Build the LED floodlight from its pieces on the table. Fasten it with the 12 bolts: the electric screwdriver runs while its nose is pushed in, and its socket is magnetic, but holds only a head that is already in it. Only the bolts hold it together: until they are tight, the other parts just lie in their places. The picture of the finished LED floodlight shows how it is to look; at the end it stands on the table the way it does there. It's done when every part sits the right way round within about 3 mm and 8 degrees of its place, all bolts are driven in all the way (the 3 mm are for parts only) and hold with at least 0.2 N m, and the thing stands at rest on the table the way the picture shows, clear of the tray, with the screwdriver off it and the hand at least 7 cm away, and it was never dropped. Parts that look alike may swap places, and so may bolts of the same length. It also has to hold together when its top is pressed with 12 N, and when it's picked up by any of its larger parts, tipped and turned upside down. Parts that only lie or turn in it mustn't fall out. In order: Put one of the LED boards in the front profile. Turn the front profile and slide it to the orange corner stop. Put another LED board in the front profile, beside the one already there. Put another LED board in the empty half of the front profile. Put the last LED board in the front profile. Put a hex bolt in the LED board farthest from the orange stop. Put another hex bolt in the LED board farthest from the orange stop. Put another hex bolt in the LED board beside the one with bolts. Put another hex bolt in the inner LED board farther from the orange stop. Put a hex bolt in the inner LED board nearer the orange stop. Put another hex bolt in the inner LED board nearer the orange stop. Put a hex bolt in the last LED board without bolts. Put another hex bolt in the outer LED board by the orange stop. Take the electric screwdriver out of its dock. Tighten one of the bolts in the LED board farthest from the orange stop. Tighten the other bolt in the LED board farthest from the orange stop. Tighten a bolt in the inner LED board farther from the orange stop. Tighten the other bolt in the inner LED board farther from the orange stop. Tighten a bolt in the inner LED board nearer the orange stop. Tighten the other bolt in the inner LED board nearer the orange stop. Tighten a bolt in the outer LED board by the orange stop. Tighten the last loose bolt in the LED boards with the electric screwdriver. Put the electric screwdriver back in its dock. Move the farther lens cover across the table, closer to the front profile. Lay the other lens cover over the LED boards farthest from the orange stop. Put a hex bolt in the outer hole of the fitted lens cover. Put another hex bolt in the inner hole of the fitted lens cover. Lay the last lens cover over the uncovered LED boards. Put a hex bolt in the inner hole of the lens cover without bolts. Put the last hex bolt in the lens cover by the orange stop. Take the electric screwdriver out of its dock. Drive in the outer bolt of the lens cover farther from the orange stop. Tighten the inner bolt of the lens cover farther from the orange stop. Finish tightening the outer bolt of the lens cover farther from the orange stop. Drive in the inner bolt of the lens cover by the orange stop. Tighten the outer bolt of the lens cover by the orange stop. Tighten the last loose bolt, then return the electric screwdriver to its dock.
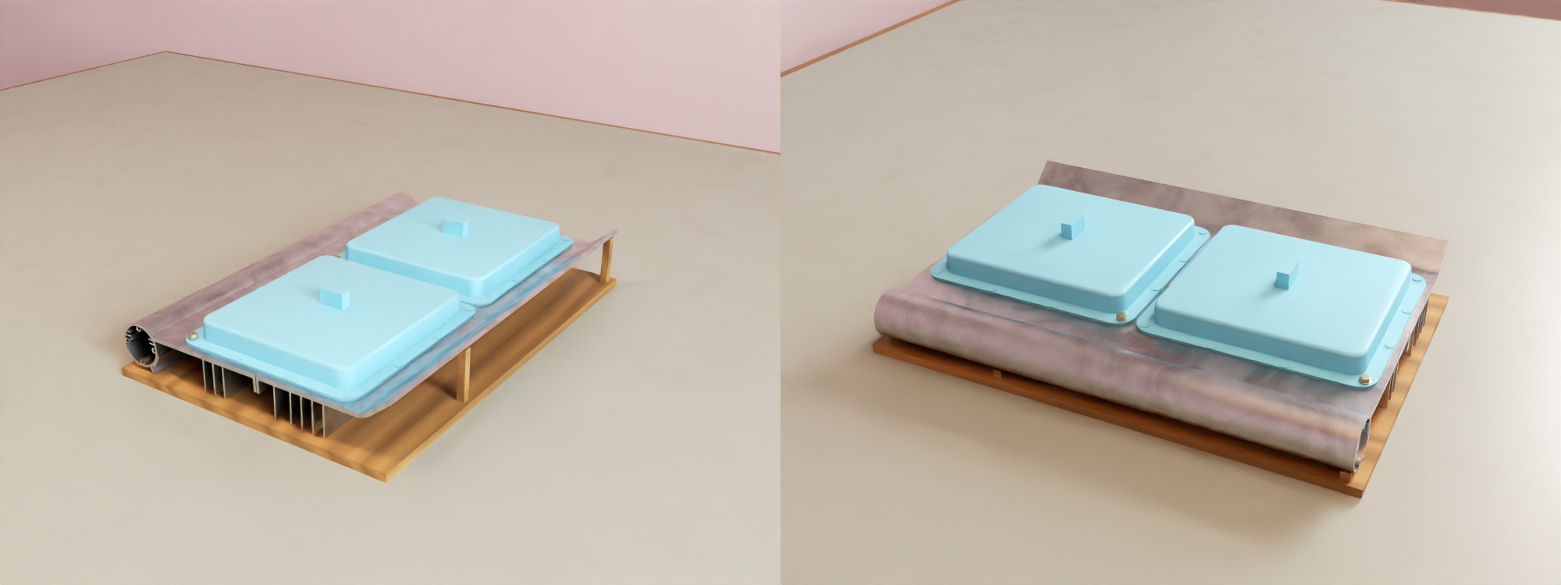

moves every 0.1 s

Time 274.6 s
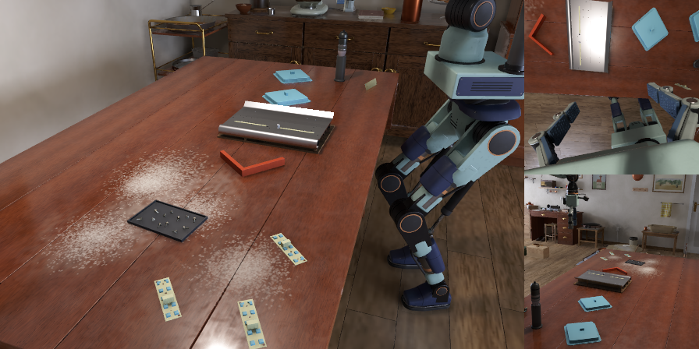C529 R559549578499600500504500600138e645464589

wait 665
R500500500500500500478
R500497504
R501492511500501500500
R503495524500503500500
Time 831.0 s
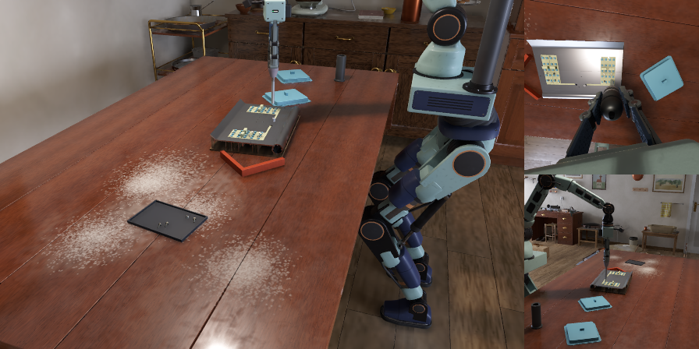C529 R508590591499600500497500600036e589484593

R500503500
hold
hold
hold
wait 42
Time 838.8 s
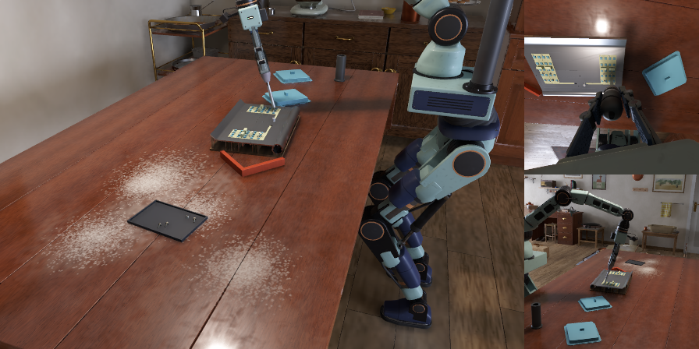C529 R500594593525597494498507600036e568504596

R500501500
R501502500
hold
R501502500
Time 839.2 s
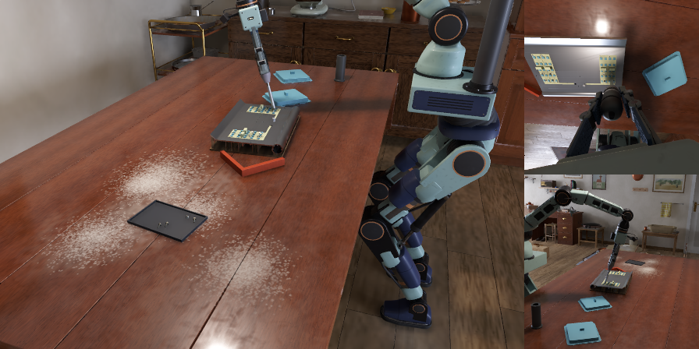C529 R500594593524597494498507600036e568504597

hold
hold
hold
R501501499
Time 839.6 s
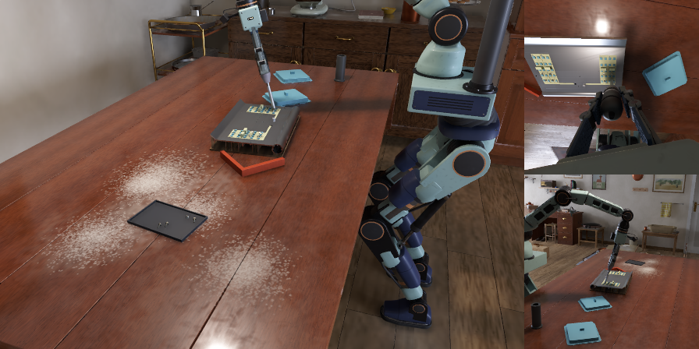C529 R500594593524597494498507600036e568504597

hold
hold
R500501500500500499500
hold
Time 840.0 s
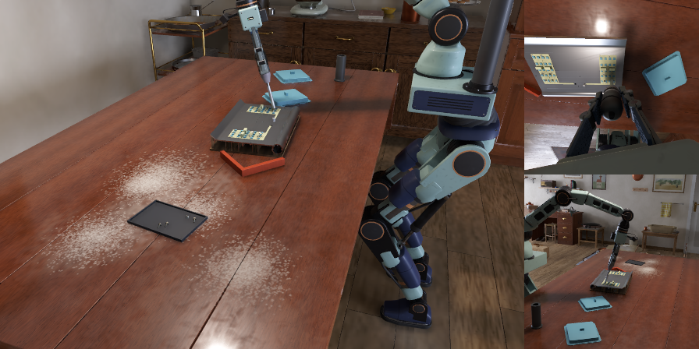C529 R500594593525597494498506600036e568504596

R501501500
Re500498493
hold
hold
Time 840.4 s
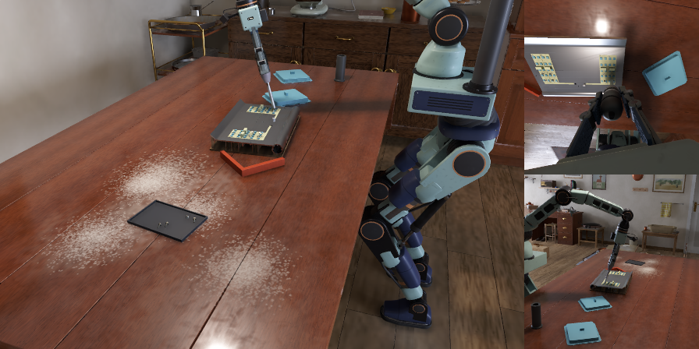C529 R500594593525597494498506600036e568503595

hold
hold
R501501500498493500500
R500501500496485500500
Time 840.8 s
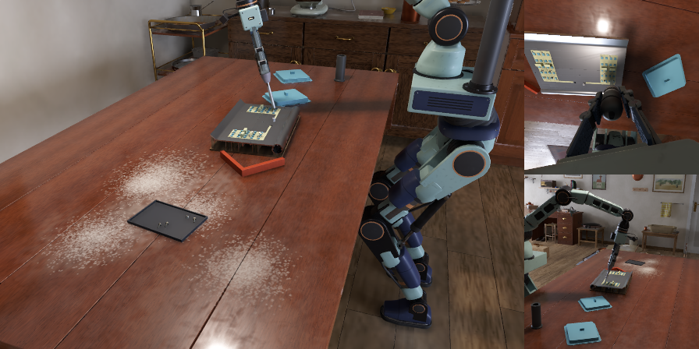C529 R501594593525597494494507600036e568503595

R500501500495481501500
R500500500495482501500
R501500500497489501500
R500500500499496500500
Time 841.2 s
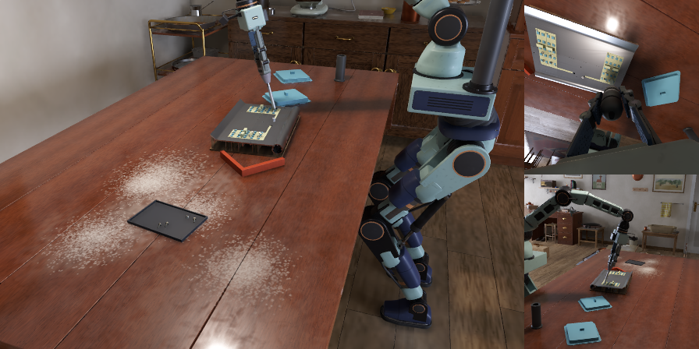C529 R501595593525597494471513595036e568504596

R500499500500499500500
hold
R500499500
hold
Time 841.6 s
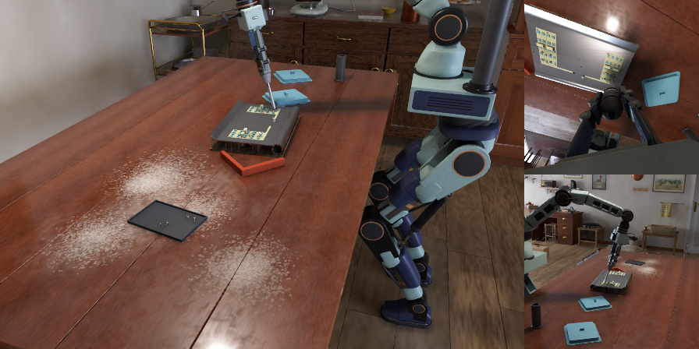C529 R501595593525597494470513595036e568504596

hold
hold
hold
hold
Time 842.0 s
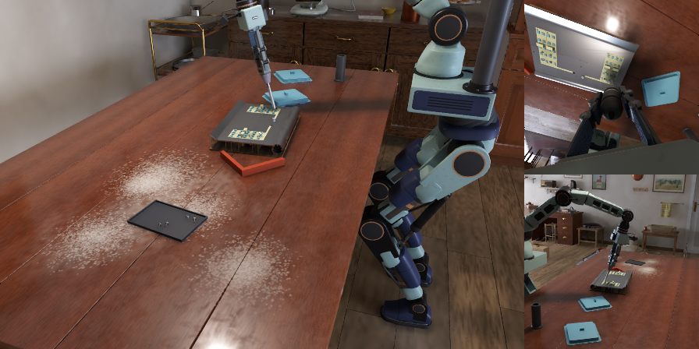C529 R501595593525597494470513595036e568504596

hold
hold
hold
R501499500500501501500
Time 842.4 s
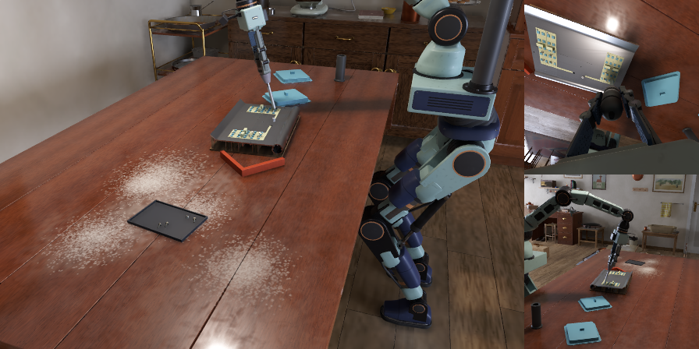C529 R501595593525597494470513595036e568504596

R505498500501504504500
R510498499502508507500
R512499499503509508500
R511499498503509508500
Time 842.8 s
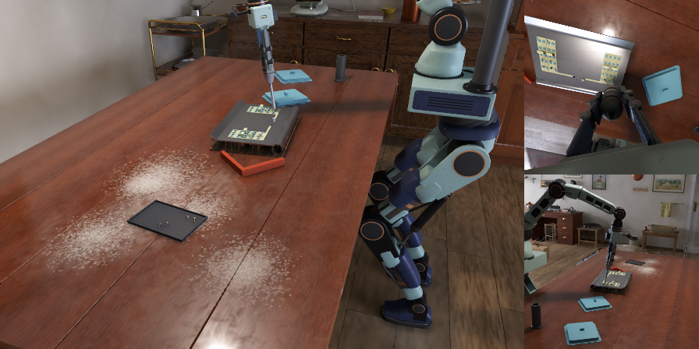C529 R504594592515599495479508597036e576495596

R511499498503510507500
R511499498503510507500
R511499497502509508500
R510498497502508507500
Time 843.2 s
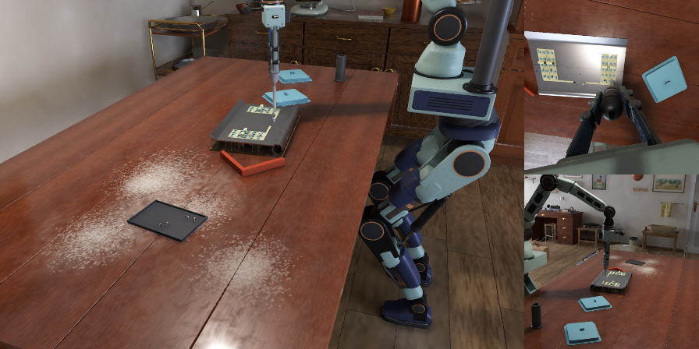C529 R509593591502600498492502600036e587486592

R505499498501505503500
hold
hold
R500499500500500500500
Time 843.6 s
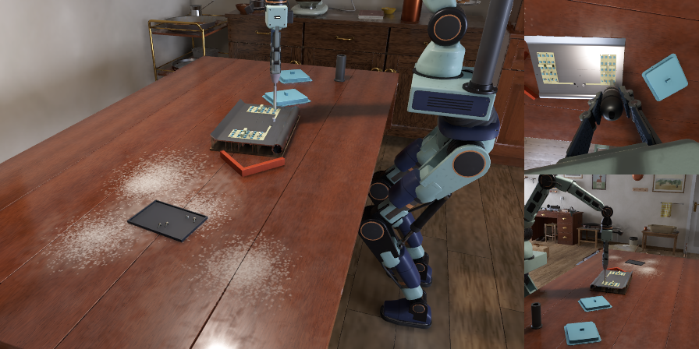C529 R510593591499600499497501600036e589484591

hold
Re500499494
hold
hold
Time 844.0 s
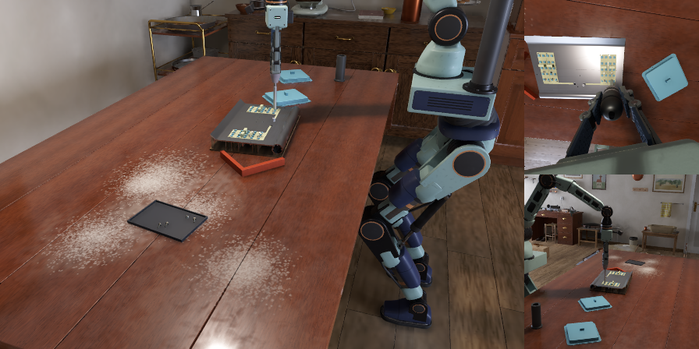C529 R510593591499600499497500600036e589484590

hold
hold
hold
hold
